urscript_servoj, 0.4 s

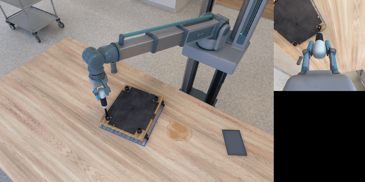R joints 17 101 174 174 0 -102 93, 809 -225 267, -1 1 -100, 94 -33 -1, 36. Torso joints 605. Base. Camera 1216 299 1032, -52 -40 -76, -59 80 -2
servoj([0.2900, 1.7696, 0.174, 0.174, 0.0076, -1.7725, 1.6205])
rq_move(161)
set_torso([0.605])
set_base([0.000, 0.000, 0.0000])

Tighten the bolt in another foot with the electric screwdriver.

servoj([0.2846, 1.7591, 0.173, 0.173, 0.0069, -1.7612, 1.6258])
rq_move(255)
